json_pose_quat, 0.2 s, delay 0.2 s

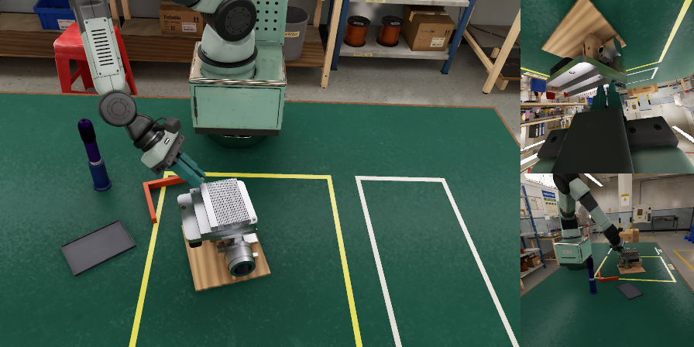R 392 -84 172, 17 70 -69, -97 24 0, 9. Camera 1090 14 869, -72 4 -70, 1 100 5
{"arm": {"position": [0.392, -0.084, 0.172], "rotation": [0.309, -0.568, 0.723, 0.242], "gripper": 0.009}}

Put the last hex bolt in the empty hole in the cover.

{"arm": {"position": [0.392, -0.084, 0.167], "gripper": 0.008}}
